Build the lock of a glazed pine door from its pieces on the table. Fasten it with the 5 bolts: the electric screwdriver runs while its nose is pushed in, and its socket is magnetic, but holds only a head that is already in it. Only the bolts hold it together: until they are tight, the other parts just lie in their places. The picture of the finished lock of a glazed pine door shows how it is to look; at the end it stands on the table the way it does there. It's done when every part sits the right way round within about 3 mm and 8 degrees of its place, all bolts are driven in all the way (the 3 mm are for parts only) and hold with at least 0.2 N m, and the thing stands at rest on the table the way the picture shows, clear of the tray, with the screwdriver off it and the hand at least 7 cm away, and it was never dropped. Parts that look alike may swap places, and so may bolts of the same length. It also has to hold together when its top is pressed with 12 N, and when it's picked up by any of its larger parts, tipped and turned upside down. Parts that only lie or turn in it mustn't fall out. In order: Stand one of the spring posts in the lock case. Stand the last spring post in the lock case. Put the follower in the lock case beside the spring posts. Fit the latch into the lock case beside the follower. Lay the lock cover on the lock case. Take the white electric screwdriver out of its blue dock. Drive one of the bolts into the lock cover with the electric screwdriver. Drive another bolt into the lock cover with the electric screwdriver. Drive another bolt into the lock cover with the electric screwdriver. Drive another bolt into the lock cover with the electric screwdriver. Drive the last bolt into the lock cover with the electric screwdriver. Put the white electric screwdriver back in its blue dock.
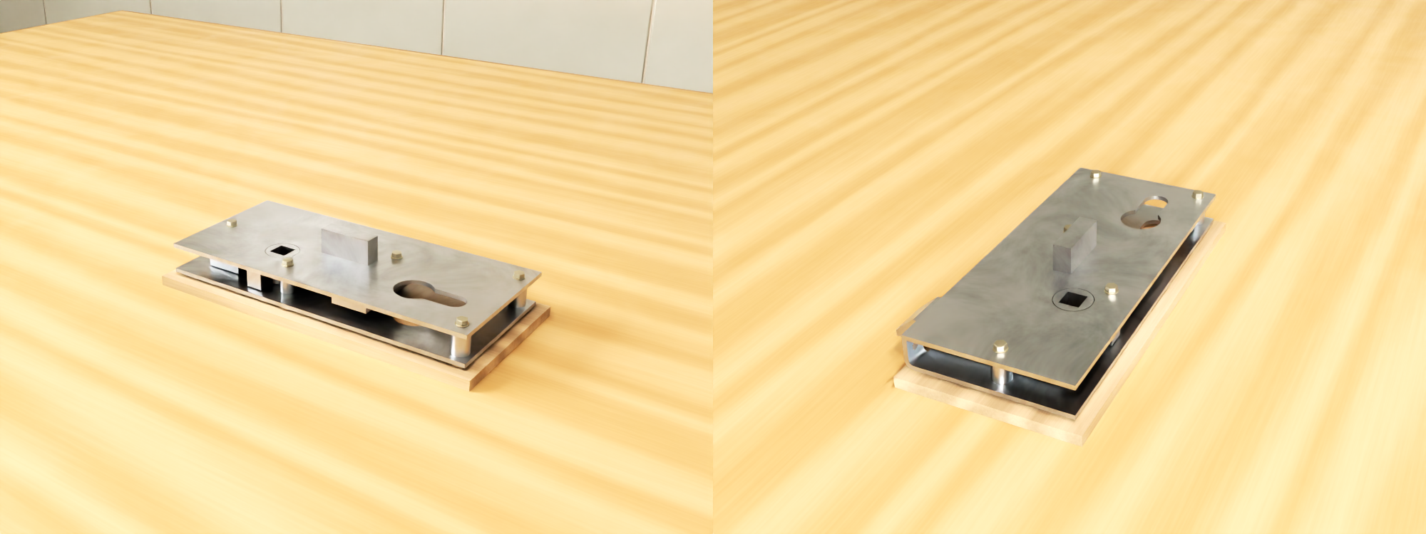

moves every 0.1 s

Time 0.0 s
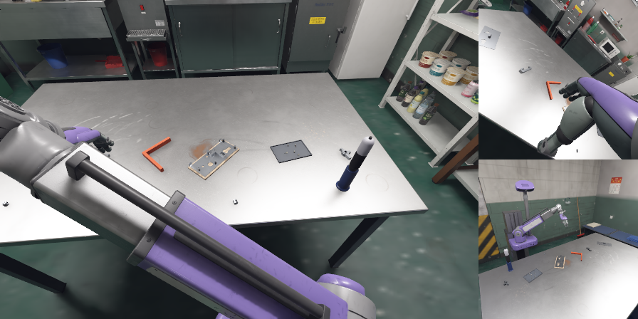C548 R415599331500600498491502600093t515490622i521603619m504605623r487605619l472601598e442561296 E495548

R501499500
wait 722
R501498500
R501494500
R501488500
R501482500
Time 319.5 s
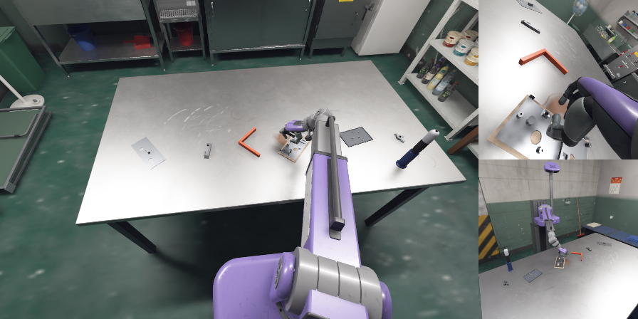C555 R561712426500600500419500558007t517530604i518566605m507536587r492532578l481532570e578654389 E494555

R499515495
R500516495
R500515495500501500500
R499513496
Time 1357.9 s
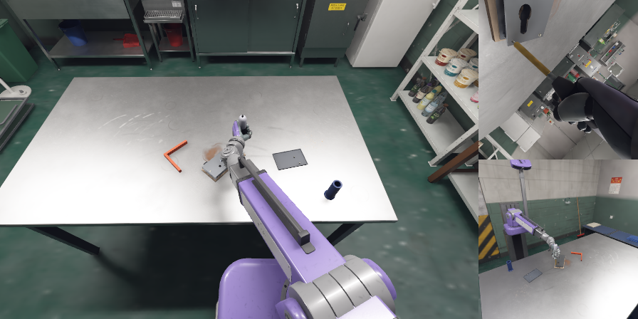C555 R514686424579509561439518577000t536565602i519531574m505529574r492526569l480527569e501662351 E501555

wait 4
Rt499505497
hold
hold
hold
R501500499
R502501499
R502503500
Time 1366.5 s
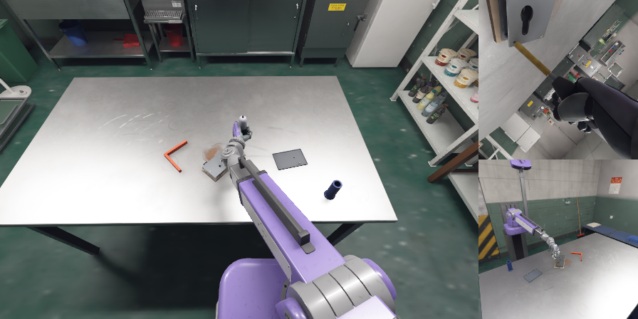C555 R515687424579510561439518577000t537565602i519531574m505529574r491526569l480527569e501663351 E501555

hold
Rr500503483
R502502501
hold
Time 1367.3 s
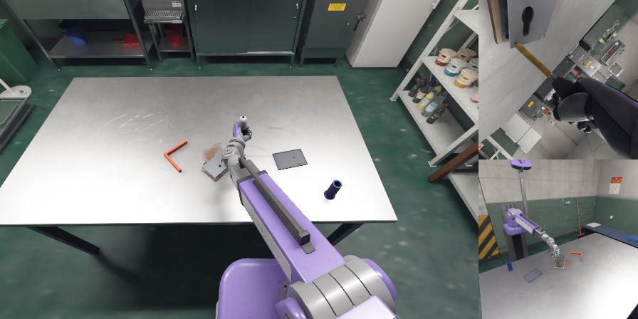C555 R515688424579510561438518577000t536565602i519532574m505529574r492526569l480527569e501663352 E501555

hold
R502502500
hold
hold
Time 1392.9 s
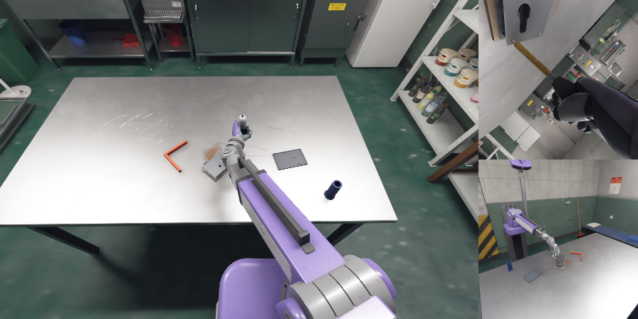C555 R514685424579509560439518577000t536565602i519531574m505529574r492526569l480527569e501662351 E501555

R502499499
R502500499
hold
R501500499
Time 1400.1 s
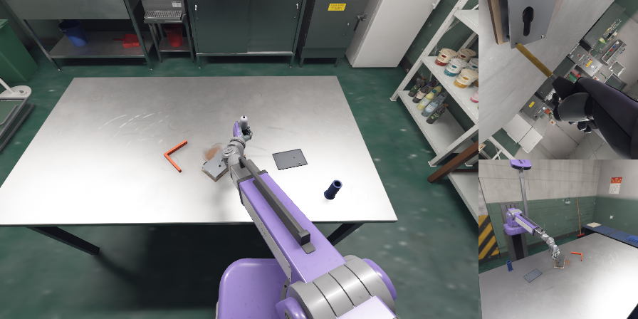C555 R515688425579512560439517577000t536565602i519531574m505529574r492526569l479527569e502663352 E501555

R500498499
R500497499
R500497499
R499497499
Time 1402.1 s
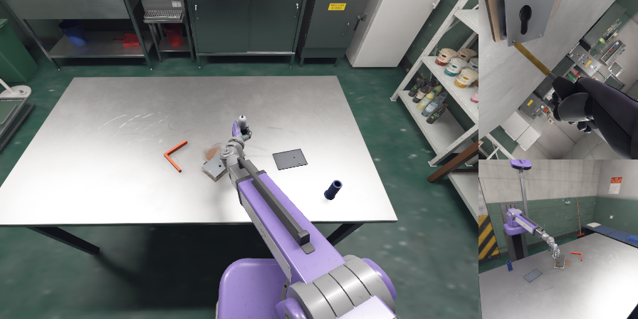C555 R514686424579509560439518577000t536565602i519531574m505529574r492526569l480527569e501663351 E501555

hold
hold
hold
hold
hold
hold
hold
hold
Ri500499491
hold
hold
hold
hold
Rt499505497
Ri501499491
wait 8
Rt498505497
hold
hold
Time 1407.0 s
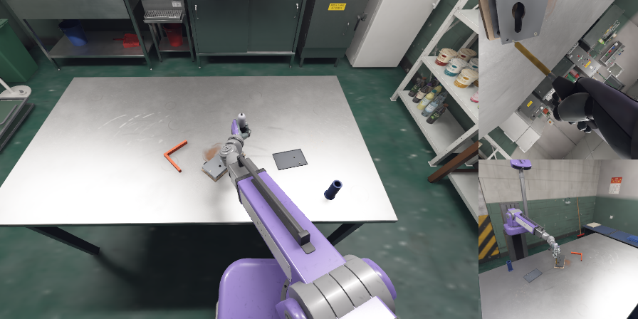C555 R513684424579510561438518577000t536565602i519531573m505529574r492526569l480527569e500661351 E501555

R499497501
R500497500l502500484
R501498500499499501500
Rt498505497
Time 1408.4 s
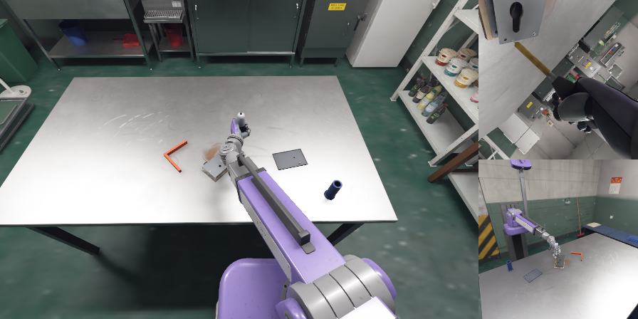C555 R513683425578510562438519576000t536565602i519531573m505529574r492526569l480527569e500660352 E501555

Rr499502483
hold
hold
hold
hold
Rr500503483
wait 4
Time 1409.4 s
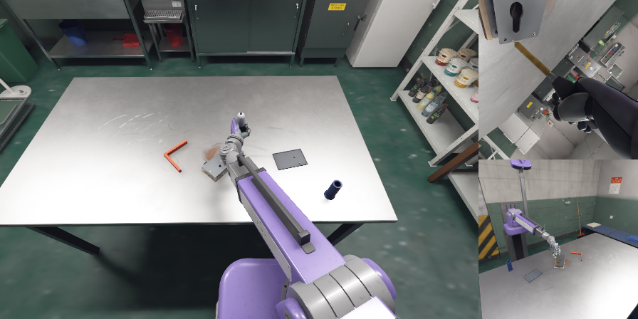C555 R513683425578510562438519576000t536565602i519531573m505529574r492526569l480527569e500660352 E501555

hold
hold
Rr500503483l504500483
hold
hold
Ri501498491l503500483
Rt497505498
hold
Rr501503483
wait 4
Rt498505496r500502483
hold
hold
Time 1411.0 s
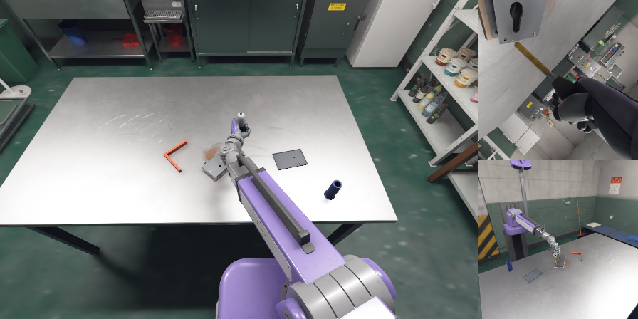C555 R513683425578510562438519576000t536566601i519531574m505529574r492526569l480527569e500660352 E501555

hold
hold
Rl502500483
hold
hold
Rt498504498r500502483l503500483
hold
hold
Ri500499490
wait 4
Rr499502483
Ri501499490
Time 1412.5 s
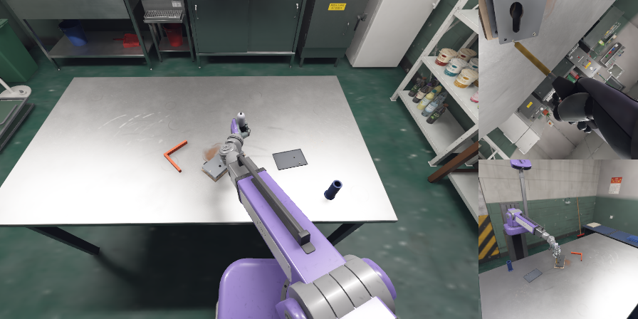C555 R513683425578510562438519576000t536565601i519531573m505529574r491526569l480527569e500660352 E501555

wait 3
Rr500503483l504500483
hold
hold
Rl503500483
hold
hold
Rr500502483
hold
hold
Rr501503483
hold
hold
Rt499505498
hold
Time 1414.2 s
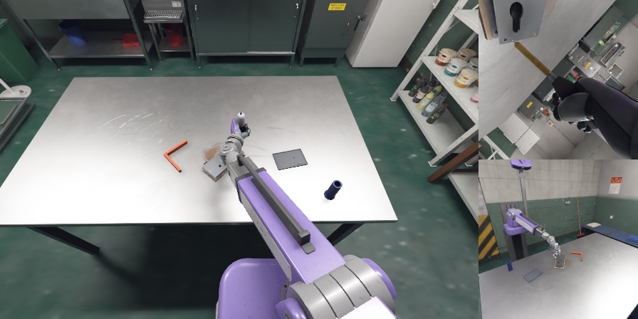C555 R513683425578510562438519576000t537565602i519532573m505529574r492526569l480527569e500660352 E501555

hold
Rt498505497i501499491r500502483
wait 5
Rl502500483
hold
Rr499502483
Rl503500483
hold
Ri501498491
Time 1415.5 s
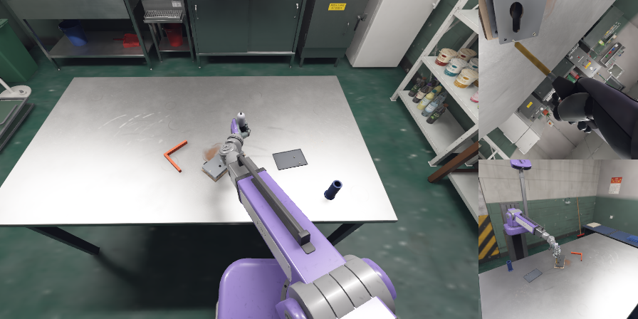C555 R513683425578510562438519576000t537565602i519532573m505529574r491526569l480527569e500660352 E501555

Rt497505497
hold
hold
Rr500503483
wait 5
Rr501502483
hold
hold
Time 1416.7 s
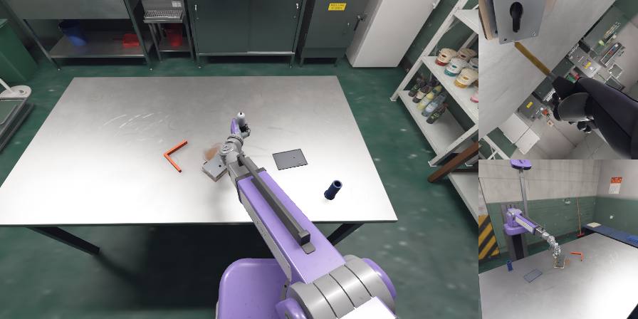C555 R513683425578510562438519576000t536565602i519531574m505529574r492526569l480527569e500660352 E501555

Rl504500483
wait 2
Rr500502483l503500483
hold
Ri500499490
hold
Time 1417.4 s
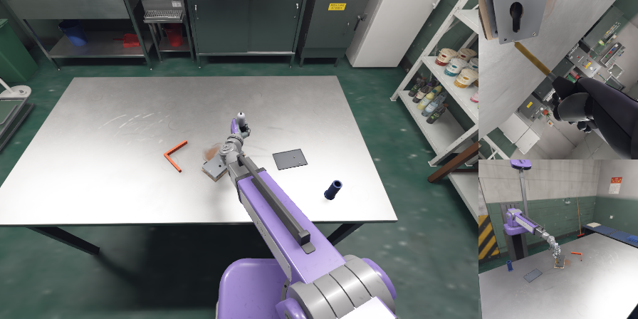C555 R513683425578510562438519576000t536565602i519532573m505529574r492526569l480527569e500660352 E501555

hold
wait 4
Rr499502483l502500483
hold
Ri501499491
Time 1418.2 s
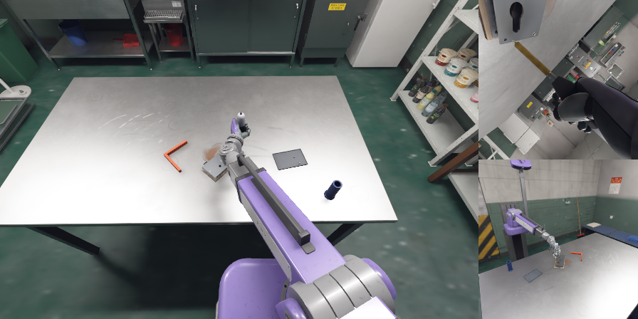C555 R513683425578510562438519576000t536565602i519532573m505529574r491526569l479527569e500660352 E501555

hold
Rl503500483
hold
Rr500503483
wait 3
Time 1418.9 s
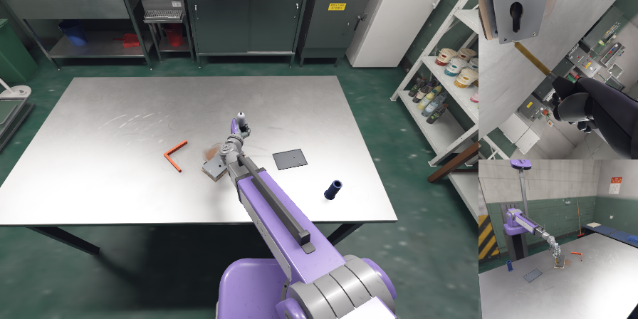C555 R513683425578510562438519576000t536565601i519532574m505529574r492526569l480527569e500660352 E501555

Rt498504497r501502483
hold
Rt498504498
Rl504500483
hold
hold
Ri502498490
hold
Rr500502483l503500483
hold
Rt498504497
Ri501499490
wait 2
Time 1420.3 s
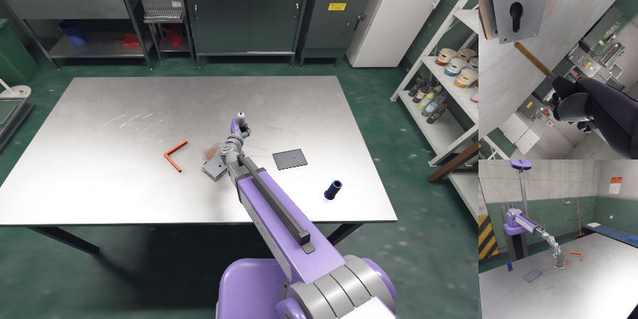C555 R513683425578510562438519576000t536565601i519531573m505529574r492526569l480527569e500660352 E501555

hold
Ri500499490l502500483
Rt498504498r499502483
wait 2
Rl503500483
Rt498505498
hold
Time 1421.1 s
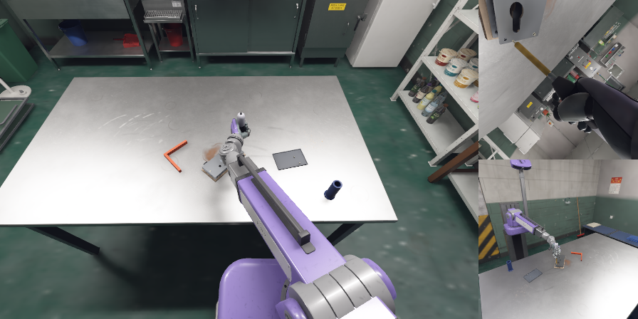C555 R513683425578510562438519576000t536565601i519531573m505529574r491526569l480527569e500660352 E501555

Rr500503483
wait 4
Rr500502483
hold
hold
Rr501503483l504500483
hold
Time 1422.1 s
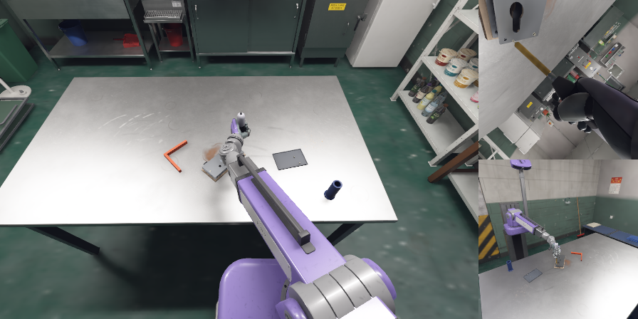C555 R513683425578510562438519576000t536565602i519531573m505529574r492526569l480527569e500660352 E501555

hold
hold
hold
Ri501498491
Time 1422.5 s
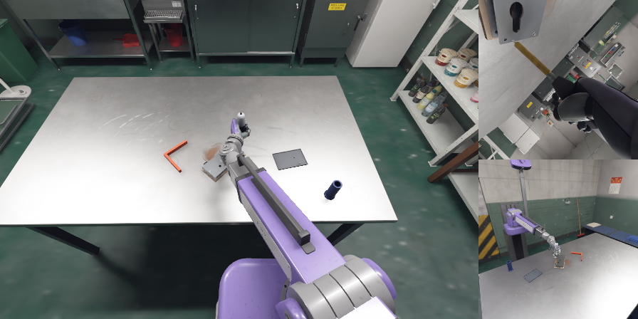C555 R513683425578510562438519576000t536565602i519531574m505529574r492526569l480527569e500660352 E501555

Rr500502483l503500483
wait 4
Rl502500483
Rr499502483
hold
hold
hold
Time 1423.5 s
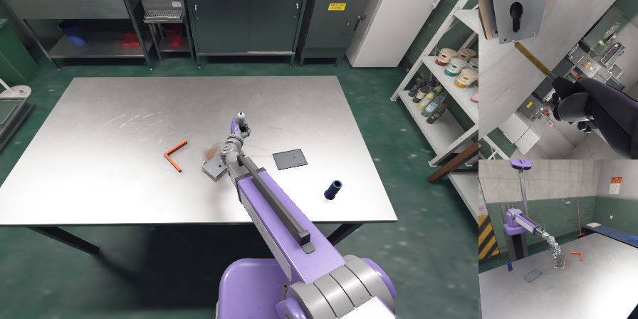C555 R513683425578510562438519576000t536565602i519531574m505529574r491526569l479527569e500660352 E501555

Rl503500483
hold
hold
Rr500503483
Ri501499490
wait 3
Rr501502483
Rl504500482
hold
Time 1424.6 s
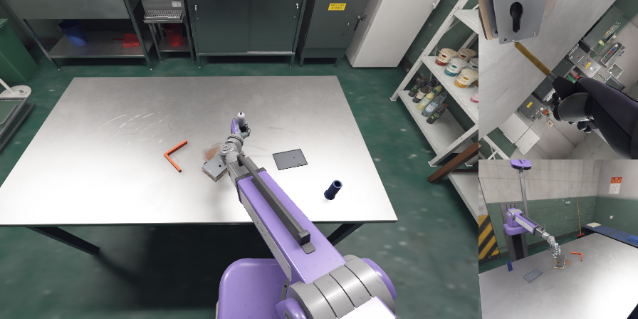C555 R513683425578510562438519576000t536565602i519531573m505529574r492526569l480527569e500660352 E501555

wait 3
Rr500502483l503500482
hold
hold
R502499499l503500483
R504500498
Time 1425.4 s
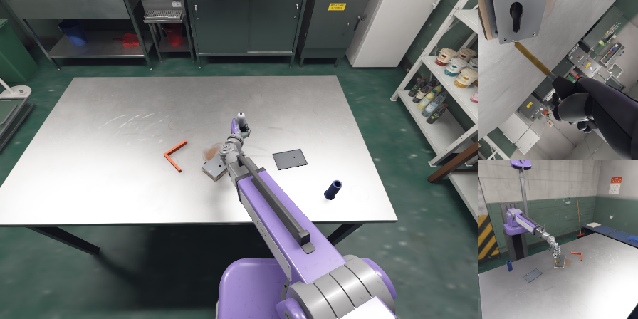C555 R513683425578510562438519576000t536565602i519531573m505529574r492526569l480527569e500660352 E501555

R505501498
R505503497i500499491
R504503498
R503503498r499502483
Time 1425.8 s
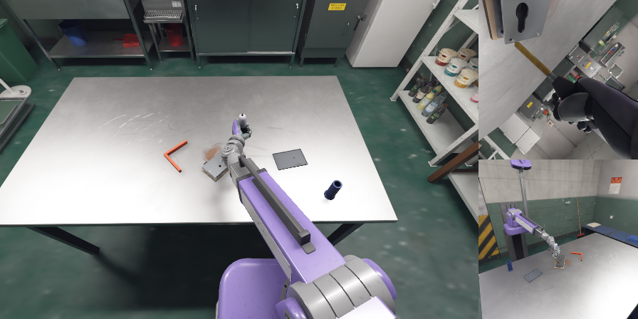C555 R514685424578510562438519576000t536565602i519531573m505529574r492526569l480527569e501661351 E501555

R502502499l502499483
R501502499t497505497
R501501500
R501501499l503500483
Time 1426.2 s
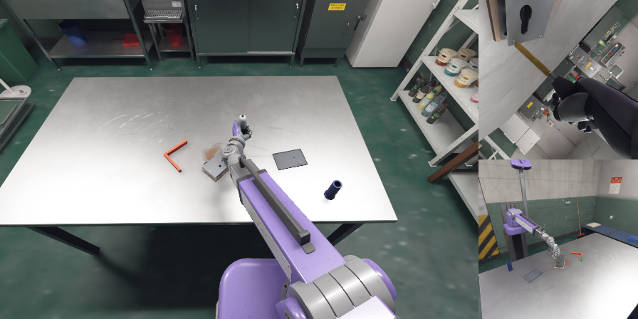C555 R514686424578510562438519576000t536565602i519532574m505529574r491526569l479527569e501662351 E501555

Ri501499491
Rr500503483
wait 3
Rr501502483
Rl504500482
hold
hold
Rt498505497
R501498500
R502498500
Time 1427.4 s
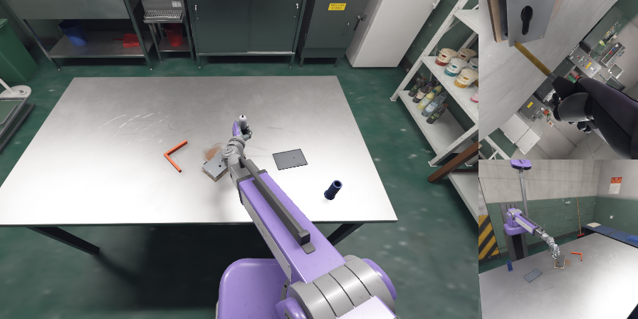C555 R514686424578510562438519576000t536565602i519532574m505529574r492526569l480527569e501662351 E501555

R502498499i502499491l503500483
R502498498r500502483
hold
Rt498505497
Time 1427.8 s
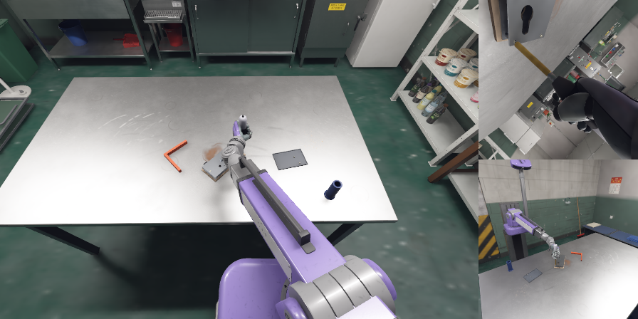C555 R515686424578510562438519576000t536565602i519531574m505529574r492526569l480527569e502662351 E501555

hold
hold
Ri501499491
Rl502500483
hold
hold
hold
Ri500499490r499502483l503500483
R502498500
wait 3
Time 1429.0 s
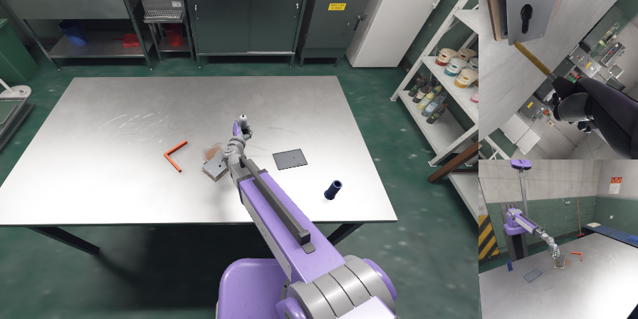C555 R515686424578510562438519576000t536565602i519532573m505529574r491526569l480527569e502662351 E501555

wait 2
Rr500503483
hold
Ri501498491
R502499500500500500500l503500482
hold
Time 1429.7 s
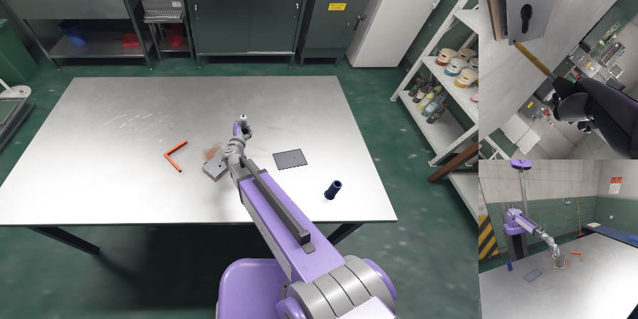C555 R515686424578510562438519576000t536565602i519531574m505529574r491526569l480527569e502662351 E501555

hold
R502500500r500502483
R502502500
R502503501
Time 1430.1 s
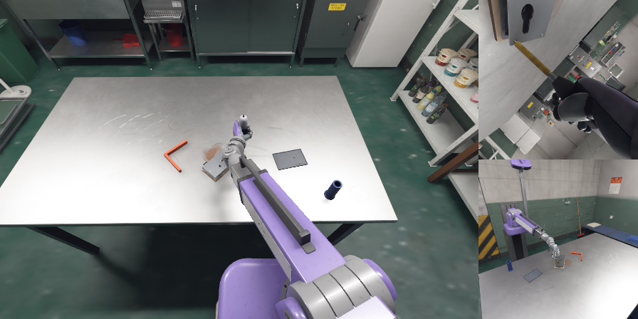C555 R515687425578510561438519576000t536565602i519531573m505529574r492526569l480527569e502662351 E501555

R503503501
hold
hold
R502501501
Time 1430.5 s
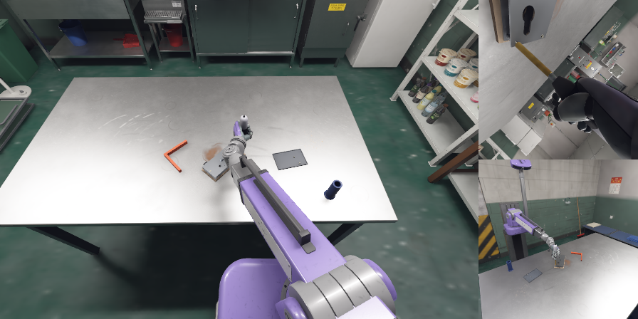C555 R515687425578512561437519576000t536565602i519531573m505529574r492526569l480527569e502663352 E501555

hold
R502502501r501503483
hold
hold
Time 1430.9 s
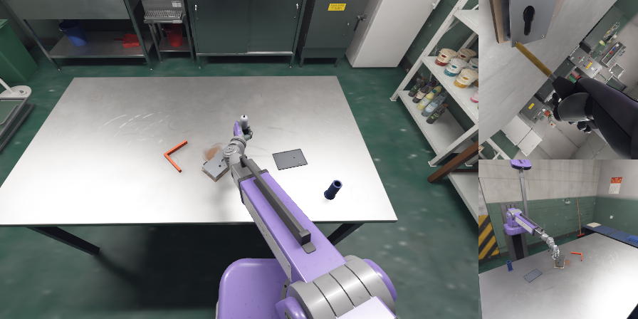C555 R515688425578512561437519576000t536565602i519531573m505529574r492526569l480527569e503663352 E501555

hold
R502502501i501499491
hold
Rr500502483
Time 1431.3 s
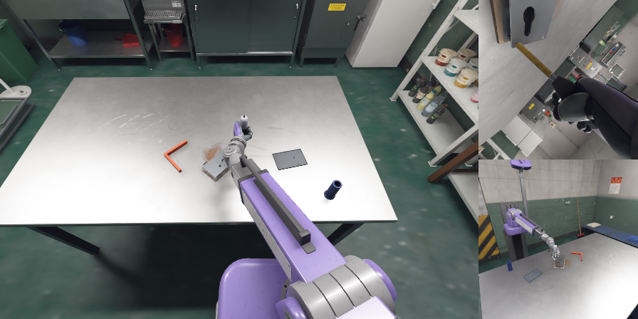C555 R515688425578512561437519576000t536565602i519531573m505529574r492526569l480527569e503663352 E501555

hold
hold
R503502501
hold
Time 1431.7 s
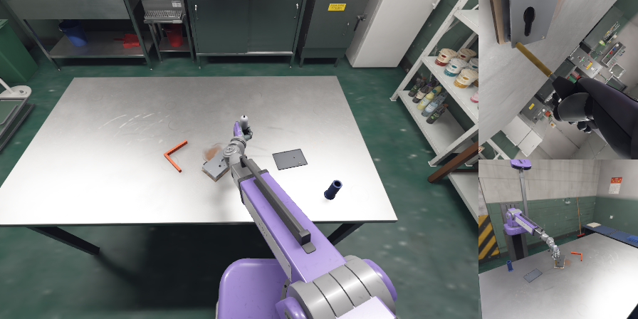C555 R515688425578513561437519576000t536565602i519531573m505529574r492526569l480527569e503663352 E501555

hold
Rt499505498r500502483
hold
R502502501
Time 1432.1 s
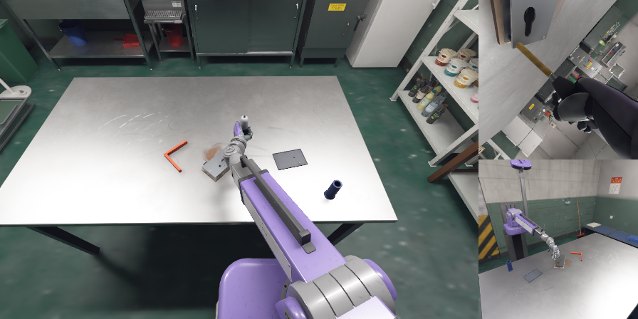C555 R516688425578513561437519576000t537565602i519531573m505529574r492526569l480527569e503663352 E501555

Rt498505497
hold
R502502502
Rt498505496
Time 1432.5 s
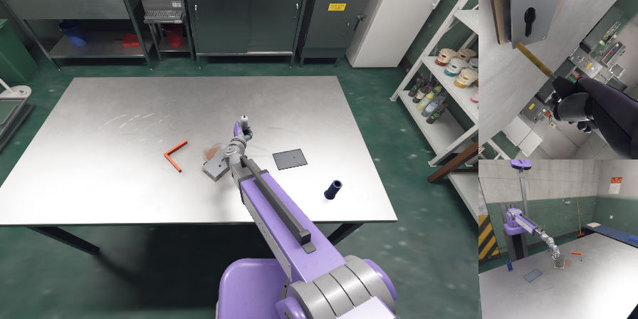C555 R515689425578513561437519576000t537565602i519531573m505529574r492526569l480527569e503663352 E501555

Rl504500482
Rr499502483
R503502501
Rl503500482
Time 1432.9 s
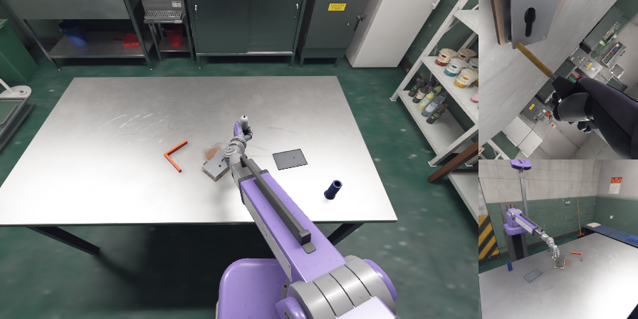C555 R515689425578513561437519575000t537566601i519531573m505529574r491526569l480527569e503663353 E501555

Rt498505498i500499492
hold
hold
R503502502r500503483
